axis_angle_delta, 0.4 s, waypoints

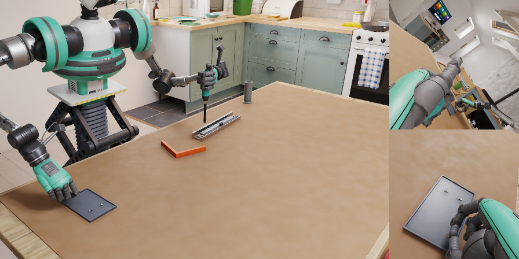R 443 -400 22, -14 21 -97, 99 7 -13, 0, tips 17 40 107, 22 52 108, 6 44 69, -10 41 61, -22 40 55. L 408 201 268, -38 -92 4, -92 38 -1, 0, tips 65 -96 79, 21 -46 81, 5 -43 81, -11 -37 77, -29 -50 77. Base. Camera 1334 -843 658, -60 69 -41, 75 66 1

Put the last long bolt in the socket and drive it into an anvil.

right position: 0.0 0.0 0.0; thumb: 0.2 1.1 -0.7; index: -0.1 -1.0 -0.8; middle: 0.0 0.0 -0.2; ring: 0.0 0.1 -0.1; little: 0.0 0.0 0.0
left position: 0.0 0.0 0.1; rotation: 0.90 -0.43 0.01 0.3; thumb: 0.0 0.0 0.0; index: 0.0 0.0 -0.2; middle: 0.0 -0.1 -0.4; ring: 0.0 -0.1 -0.4; little: 0.0 0.0 0.0
